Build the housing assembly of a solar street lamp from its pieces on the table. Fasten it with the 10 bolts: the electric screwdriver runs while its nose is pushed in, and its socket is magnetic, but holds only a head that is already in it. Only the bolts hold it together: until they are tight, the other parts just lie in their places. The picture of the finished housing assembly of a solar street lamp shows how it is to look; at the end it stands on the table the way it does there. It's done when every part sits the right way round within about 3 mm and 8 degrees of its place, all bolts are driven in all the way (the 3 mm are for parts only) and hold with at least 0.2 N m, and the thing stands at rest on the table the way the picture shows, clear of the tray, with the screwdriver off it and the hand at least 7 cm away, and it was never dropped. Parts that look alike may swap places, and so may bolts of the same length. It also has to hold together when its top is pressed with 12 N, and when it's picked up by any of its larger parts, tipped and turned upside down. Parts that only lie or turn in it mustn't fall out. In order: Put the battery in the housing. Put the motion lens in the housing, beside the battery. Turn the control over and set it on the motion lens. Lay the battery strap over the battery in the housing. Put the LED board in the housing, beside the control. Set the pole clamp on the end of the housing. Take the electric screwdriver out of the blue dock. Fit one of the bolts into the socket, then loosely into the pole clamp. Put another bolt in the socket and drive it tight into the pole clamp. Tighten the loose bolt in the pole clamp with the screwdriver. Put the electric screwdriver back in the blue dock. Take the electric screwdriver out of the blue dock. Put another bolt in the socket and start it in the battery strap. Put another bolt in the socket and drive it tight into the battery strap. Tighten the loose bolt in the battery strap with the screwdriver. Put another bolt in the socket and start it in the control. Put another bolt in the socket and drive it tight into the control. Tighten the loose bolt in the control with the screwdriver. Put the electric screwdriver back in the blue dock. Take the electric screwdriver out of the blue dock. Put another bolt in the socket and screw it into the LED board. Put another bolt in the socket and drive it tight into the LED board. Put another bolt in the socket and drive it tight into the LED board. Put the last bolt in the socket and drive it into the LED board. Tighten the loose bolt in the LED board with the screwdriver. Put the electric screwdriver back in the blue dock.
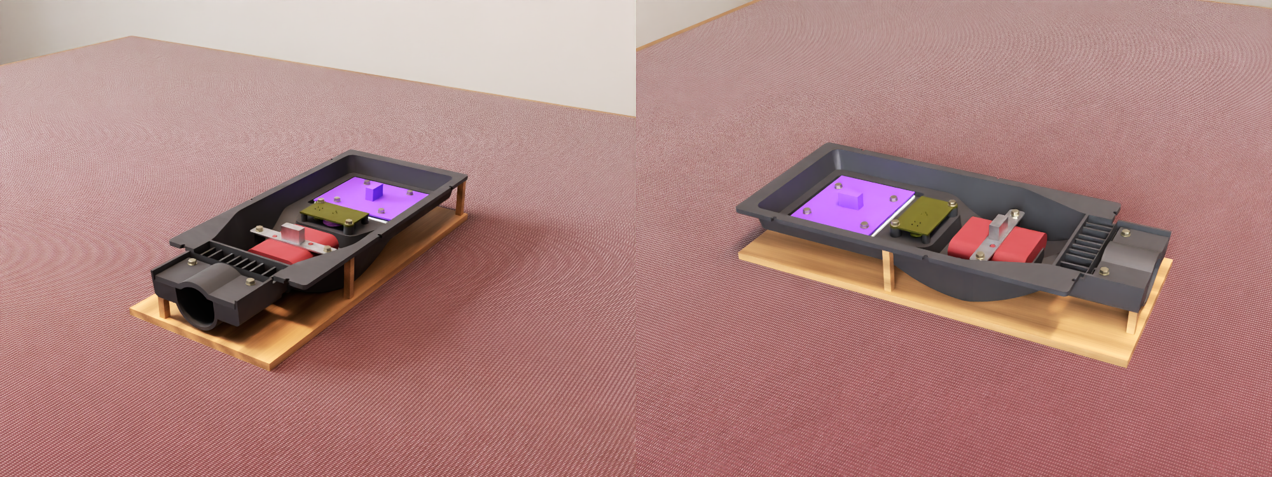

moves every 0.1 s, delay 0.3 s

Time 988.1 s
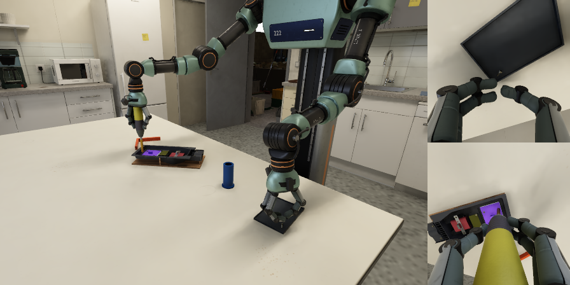C520 R418572499494600499406494534028t500476646i512521646m488521646e491500534 L549606386512598487597491522005t500511629i512489631m488490630e601524441

R502499500
R502500500
hold
R502499500
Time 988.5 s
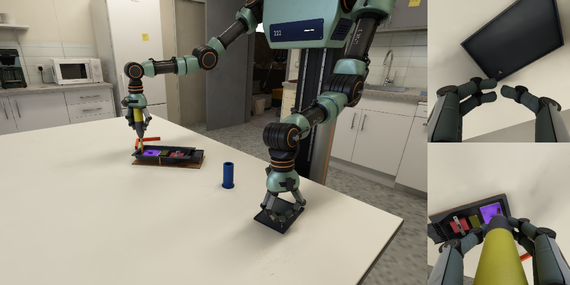C520 R418573499494600499406495534028t500476646i512521646m488521646e490500533 L549606386512598487597491522005t500511629i512489631m488490630e601524441

R502499501
hold
R502498501
R502498500
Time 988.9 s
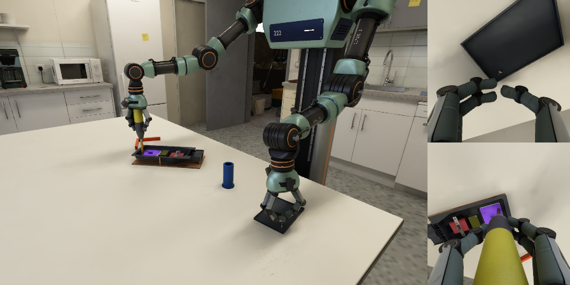C520 R418574499494600499406494534028t500476646i512521646m488521646e490500533 L549606386512598487597491522005t500511629i512489631m488490630e601524441

hold
R502499500
hold
R502499501
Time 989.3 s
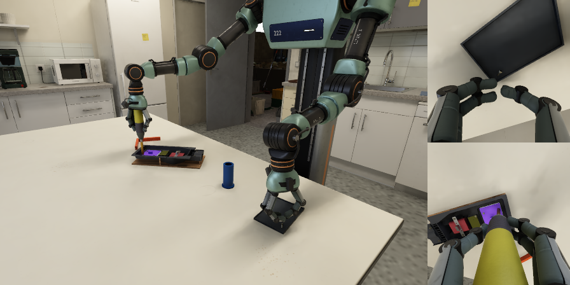C520 R418575499494600499406495534028t500476646i512521646m488521646e490500533 L549606386512598487597491522005t500511629i512489631m488490630e601524441

hold
R502500501
R502501501
R502497501
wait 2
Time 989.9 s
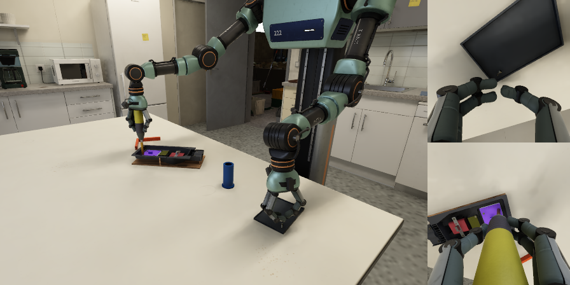C520 R418575499494600499406494534028t500476646i512521646m488521646e490499533 L549606386512598487597491522005t500511629i512489631m488490630e601524441

hold
hold
hold
hold
hold
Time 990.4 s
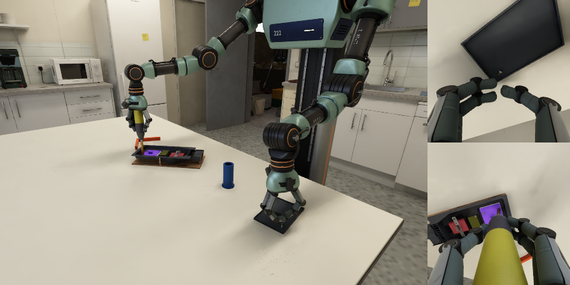C520 R418575499494600499406495534028t500476646i512521646m488521646e490500533 L549606386512598487597491522005t500511629i512489631m488490630e601524441

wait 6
R502498500
R502500500
R502502500
R502504501
R502504501
Rm500483494
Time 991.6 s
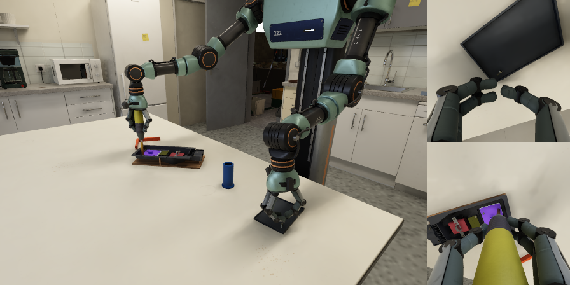C520 R418575499494600499406494534028t500476646i512521646m488521646e490500533 L549606386512598487597491522005t500511629i512489631m488490630e601524441

hold
hold
R502503501
hold
